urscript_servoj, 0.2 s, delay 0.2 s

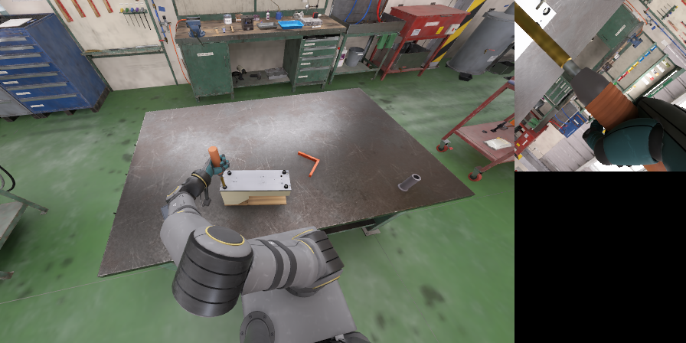R joints -99 43 -52 111 -60 67 43, 425 157 1068, 22 -97 -7, 97 23 -4, 0, tips 30 55 86, 16 30 59, 5 29 59. Torso joints 581. Base. Camera 11 146 1544, 58 -12 -80, -20 -98 0
servoj([-1.7226, 0.7441, -0.9065, 1.9288, -1.0555, 1.1610, 0.7514])
rq_move(255)
set_thumb([0.030, 0.055, 0.086])
set_index([0.016, 0.030, 0.059])
set_middle([0.005, 0.029, 0.059])
set_torso([0.581])
set_base([0.000, 0.000, 0.0000])

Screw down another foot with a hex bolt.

servoj([-1.7199, 0.7503, -0.9015, 1.9337, -1.0520, 1.1546, 0.7635])
set_thumb([0.028, 0.059, 0.083])
set_index([0.018, 0.038, 0.046])
set_middle([0.005, 0.039, 0.048])
